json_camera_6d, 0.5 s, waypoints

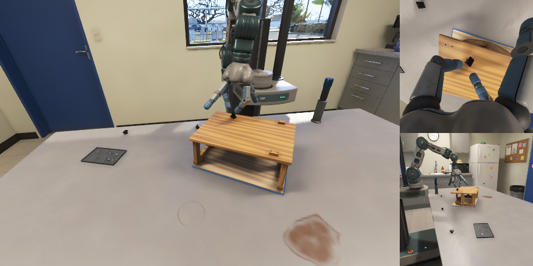R 125 -100 686, -9 90 43, 56 41 -73, 28, tips 0 -24 157, 124 0 138, 0 23 158, -124 0 138. Base. Camera 448, -4 -86 -51
{"arm": {"position": [0.125, -0.100, 0.686], "rotation": [0.826, -0.178, 0.534, 0.556, 0.405, -0.725], "gripper": 0.028, "thumb": [0.000, -0.024, 0.157], "index": [0.124, 0.000, 0.138], "middle": [0.000, 0.023, 0.158], "ring": [-0.124, 0.000, 0.138]}, "base": [0.000, 0.000, 0.000]}

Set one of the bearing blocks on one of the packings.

{"arm": {"position": [0.121, -0.095, 0.685], "rotation": [0.830, -0.308, 0.466, 0.557, 0.406, -0.724], "gripper": 0.028, "thumb": [0.000, -0.024, 0.157], "index": [0.124, 0.000, 0.138], "middle": [0.000, 0.024, 0.158], "ring": [-0.124, 0.000, 0.138]}, "base": [0.000, 0.000, 0.000]}
